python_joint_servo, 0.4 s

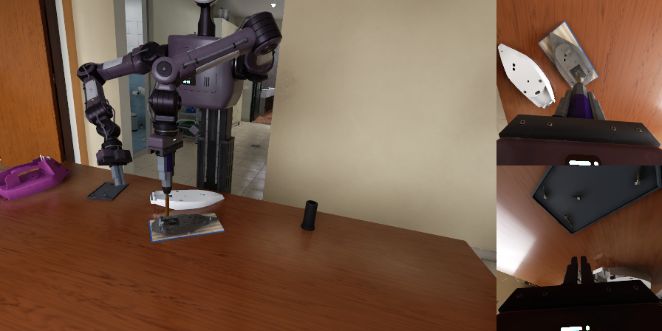R joints 26 71 -66 118 -28 -17 36, 402 -172 68, 35 45 -82, -92 33 -21, 6. L joints 109 17 -125 90 -61 18 71, 512 87 187, 0 0 -100, 100 -1 0, 29. Torso joints 771. Base. Camera 1191 495 493, -92 -22 -32, -26 96 8
right.servo_j([0.462, 1.243, -1.149, 2.059, -0.488, -0.289, 0.624])
right.gripper.move(0.006)
left.servo_j([1.897, 0.304, -2.179, 1.570, -1.058, 0.307, 1.238])
left.gripper.move(0.029)
torso.move(0.771)
base.move(0.000, 0.000, 0.000)

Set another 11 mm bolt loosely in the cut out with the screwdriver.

right.servo_j([0.583, 1.169, -1.089, 2.016, -0.934, -0.401, 1.614])
right.gripper.move(0.009)
left.servo_j([1.905, 0.306, -2.175, 1.574, -1.065, 0.312, 1.239])
left.gripper.move(0.000)
torso.move(0.768)
